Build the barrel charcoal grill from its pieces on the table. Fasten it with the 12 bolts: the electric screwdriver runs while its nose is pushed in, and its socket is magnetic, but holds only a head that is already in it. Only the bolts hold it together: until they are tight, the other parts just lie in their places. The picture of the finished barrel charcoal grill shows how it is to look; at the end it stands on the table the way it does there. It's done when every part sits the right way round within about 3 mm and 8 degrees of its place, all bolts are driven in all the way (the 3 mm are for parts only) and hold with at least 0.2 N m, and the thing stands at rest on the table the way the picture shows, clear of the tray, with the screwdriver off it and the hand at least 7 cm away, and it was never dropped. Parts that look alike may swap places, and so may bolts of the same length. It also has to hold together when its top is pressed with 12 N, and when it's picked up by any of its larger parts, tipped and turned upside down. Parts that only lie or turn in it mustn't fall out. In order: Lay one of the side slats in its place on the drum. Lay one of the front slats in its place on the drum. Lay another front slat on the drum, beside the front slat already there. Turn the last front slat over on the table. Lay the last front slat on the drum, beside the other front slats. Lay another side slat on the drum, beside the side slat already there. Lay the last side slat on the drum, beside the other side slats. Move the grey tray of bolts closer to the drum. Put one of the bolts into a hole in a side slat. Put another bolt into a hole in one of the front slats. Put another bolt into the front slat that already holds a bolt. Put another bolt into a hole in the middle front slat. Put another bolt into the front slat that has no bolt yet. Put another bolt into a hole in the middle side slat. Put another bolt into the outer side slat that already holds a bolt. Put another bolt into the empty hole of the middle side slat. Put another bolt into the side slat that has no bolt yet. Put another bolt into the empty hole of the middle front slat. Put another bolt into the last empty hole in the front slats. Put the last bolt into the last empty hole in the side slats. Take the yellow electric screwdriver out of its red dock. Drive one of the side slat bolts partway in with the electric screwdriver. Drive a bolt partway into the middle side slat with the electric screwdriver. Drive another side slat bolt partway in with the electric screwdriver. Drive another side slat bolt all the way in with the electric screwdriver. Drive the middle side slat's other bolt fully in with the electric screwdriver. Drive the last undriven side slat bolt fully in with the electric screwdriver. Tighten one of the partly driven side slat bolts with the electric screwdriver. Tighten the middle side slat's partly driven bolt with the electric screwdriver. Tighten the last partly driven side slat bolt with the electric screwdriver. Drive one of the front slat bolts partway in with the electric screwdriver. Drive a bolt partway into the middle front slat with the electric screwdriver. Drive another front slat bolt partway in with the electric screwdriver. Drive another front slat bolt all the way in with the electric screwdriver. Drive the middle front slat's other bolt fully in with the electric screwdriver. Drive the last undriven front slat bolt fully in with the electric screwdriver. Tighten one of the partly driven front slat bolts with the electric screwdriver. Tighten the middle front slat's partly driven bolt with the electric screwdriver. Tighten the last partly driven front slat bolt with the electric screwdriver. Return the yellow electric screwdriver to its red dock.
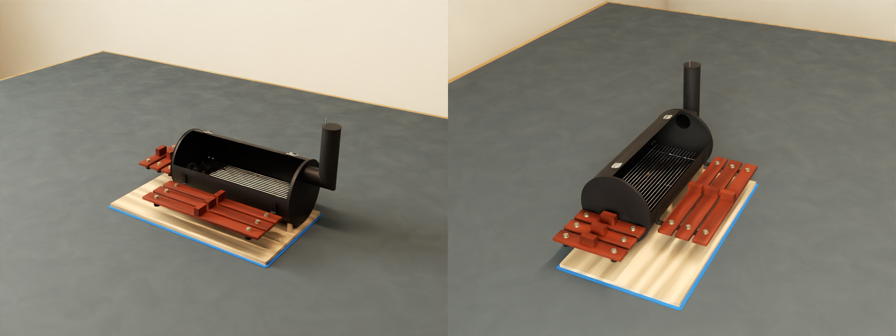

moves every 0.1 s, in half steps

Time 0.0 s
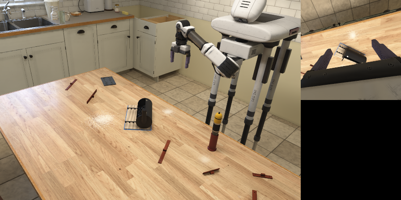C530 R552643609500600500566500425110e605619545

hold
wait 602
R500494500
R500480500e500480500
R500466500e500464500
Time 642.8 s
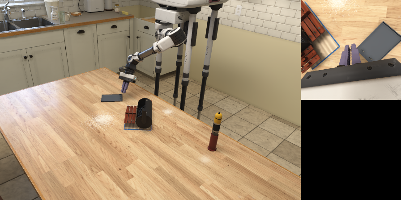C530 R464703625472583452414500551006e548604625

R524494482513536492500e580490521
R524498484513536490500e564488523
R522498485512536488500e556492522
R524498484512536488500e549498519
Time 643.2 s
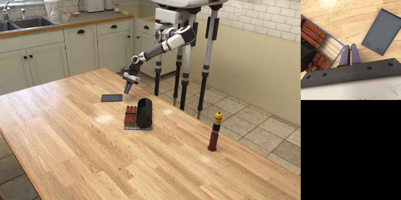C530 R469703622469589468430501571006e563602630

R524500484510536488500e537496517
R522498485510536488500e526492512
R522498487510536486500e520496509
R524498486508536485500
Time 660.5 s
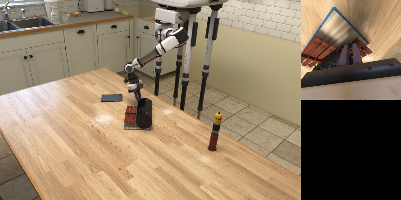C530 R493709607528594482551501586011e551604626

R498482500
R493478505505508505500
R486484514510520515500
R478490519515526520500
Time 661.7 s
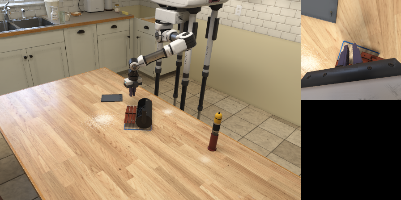C530 R480705618494599508584500554011e565611629

R471500524522526511500
R471500524524526511500
R471500524524528511500
R473502524523528509500
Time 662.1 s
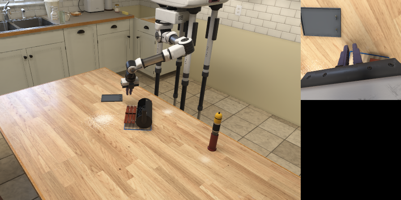C530 R473705624490595529594500533011e563619627

R471502522525526509500
R471502522527526506500
R473502524525526505500
R473504524525528503500
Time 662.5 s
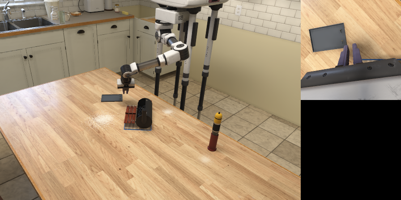C530 R467705628493588548599500514011e556628625

R473506522525528503500
R471508522524526501500
R473508522526526500500
R473510522526528498500
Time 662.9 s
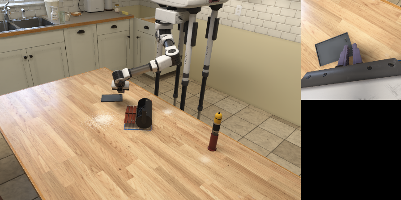C530 R461706633504577564600500494011e543636623

R475512522526528496500
R475518520523526495500
R478526517522524495500
R484530514518520495500
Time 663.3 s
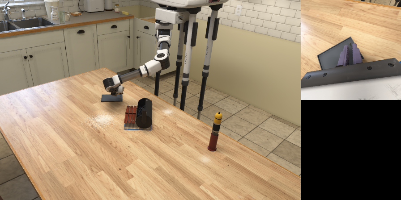C530 R456711637519564574597500475011e527644623

R491532509510512497500
R496522503504504499500
R498508500
hold
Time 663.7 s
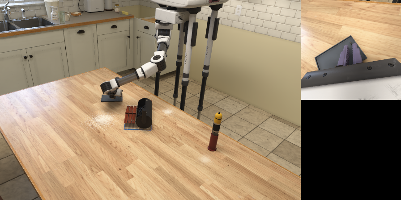C530 R455714638522561576596500472011e521648625

hold
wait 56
R500498500
R500490500
R502482500498500500500
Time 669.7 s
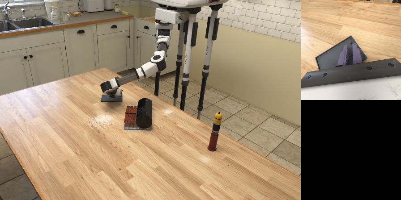C530 R455714638522562576596500472011e521647625

R504478501486494504500
R505482503475488508503
R507488505469486508500
R509494505467486507500
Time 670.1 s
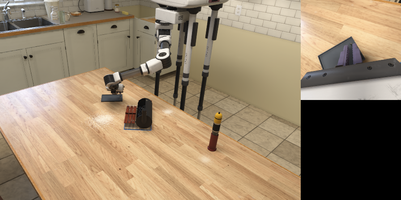C530 R456710639515574566598500478011e531641623

R509498505467486507500
R509498507467486507497
R509498507466484505496
R509500505466484503500e530450500
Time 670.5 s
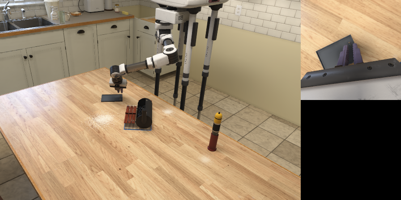C530 R458710640505588547599500489008e541632622

R509504505466486503500
R509504507466486503500
R509504507466486501497
R509504505468486501500
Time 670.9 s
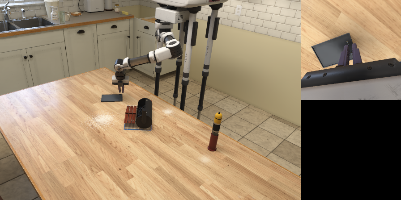C530 R460710641500597523600500500010e544622622

R507510507468486501500
R507514505472486500505
R505518503478490499500
R502518502486494498500
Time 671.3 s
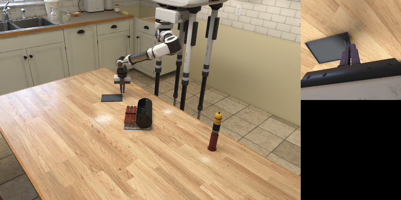C530 R461713642499600503600500509005e542617622

R502512502494498499500
hold
hold
hold
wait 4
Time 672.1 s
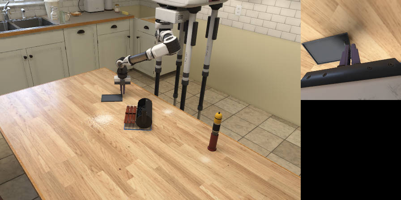C530 R462715642500600500599500510005e541617622

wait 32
R500502500
R500508500
R500516500
R500522500
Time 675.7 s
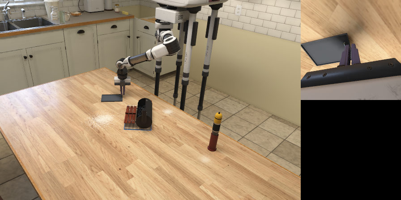C530 R462717642500600500599500510005e540618622

R500524500
R498518498
R493508497
R492502497
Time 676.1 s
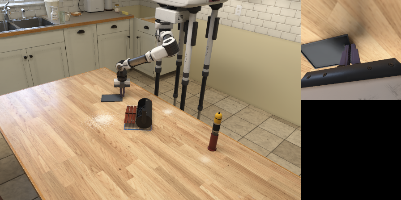C530 R461720642500600500599500510005e539620622

R492502499
R492500499
R492500499
R490500499
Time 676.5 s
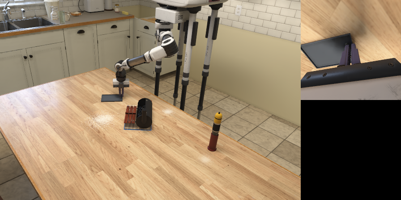C530 R459720642500600500599500510005e537621622

R490500501
R492500499
R494498499
R498488500
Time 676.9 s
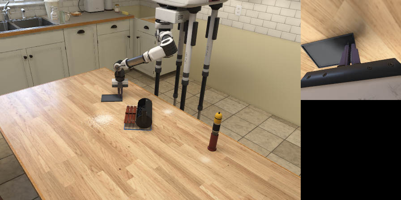C530 R457720642500600500599500510005e536621621

R502480502
R506476501
R506478499
R504482499
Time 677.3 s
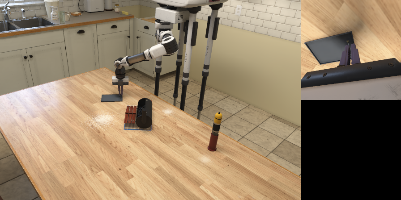C530 R458715642500600500599500510005e537618622

R502488502
hold
hold
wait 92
R500498500502496500500
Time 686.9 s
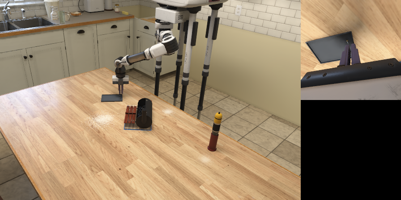C530 R459714642500600500599500510005e538617622

R500496500504486499500
R500494500506476501500
R500494502508468503500
R498496502510464503500
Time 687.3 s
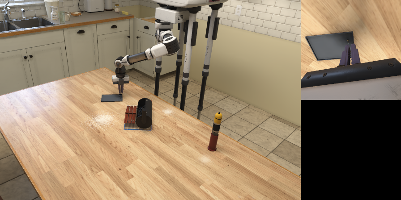C530 R459713642499600503597500522005e540618622

R499498504510462503500
R499500504511464505500
R500498502509464505500
R498498502509462505500
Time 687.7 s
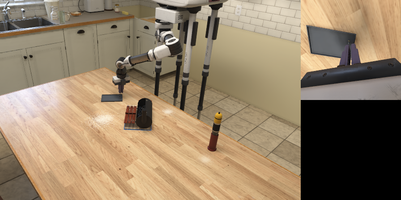C530 R458713643495599510588500548005e544620622

R499500504509462507500
R499500504509464507500
R498498502507464507500
R498498502507464507500
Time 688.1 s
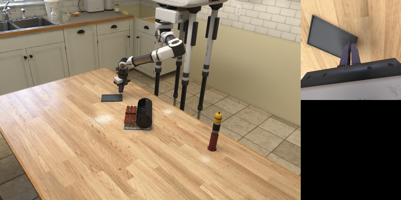C530 R458712643486598514569500572005e550622623

R498500502507464509500
R499500504505462509500
R501500504505462509500
R498498502505464509503
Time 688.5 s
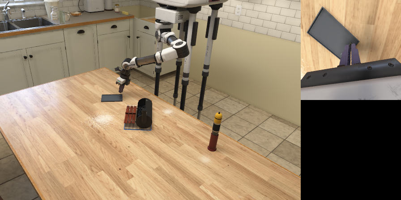C530 R458712644476596513546500589005e556625624

R498500502503464510500
R499500504503464510500
R501500504504462512500
R499500504502462512503
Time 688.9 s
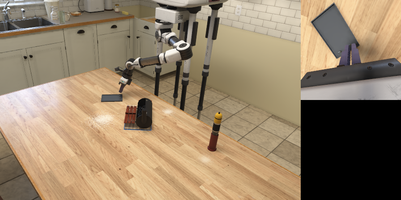C530 R457712645467594508524500597006e562628626

R498500502501464510500
R498500502501464510500
R498500502499464510500
R499500504497462510500
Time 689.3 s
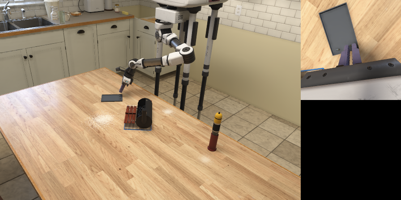C530 R457712645458591497494500600009e567635629

R499500504497462510500
R499500504497462510500
R500500502497464510500
R499500504497464510500
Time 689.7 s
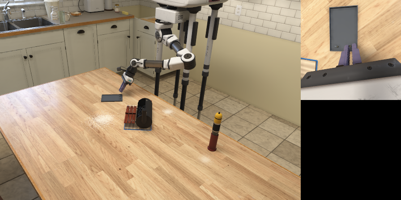C530 R457712646454588485470500595009e570647633

R499502504495462511500
R499502504493462509500
R498500502493464509500
R498500502493464509505
